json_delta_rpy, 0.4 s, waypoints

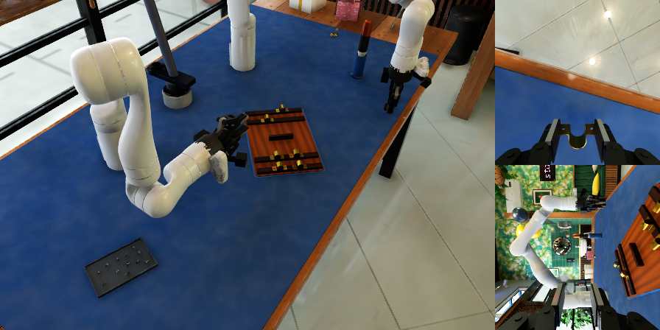R 400 -191 949, 8 100 0, 0 0 -100, 32. L 655 327 811, -1 0 -100, 29 -96 0, 41. Camera 875 -878 1617, -40 60 -70, 84 55 0

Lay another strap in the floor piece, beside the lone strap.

{"right": {"position": {"x": 10.1, "y": 124.0, "z": 3.7}, "rotation": {"roll": -26.4, "pitch": 1.7, "yaw": 3.0}}, "left": {"position": {"x": -79.3, "y": -78.7, "z": 42.3}, "rotation": {"roll": -10.5, "pitch": 4.7, "yaw": 23.5}, "grip": 0.41}}
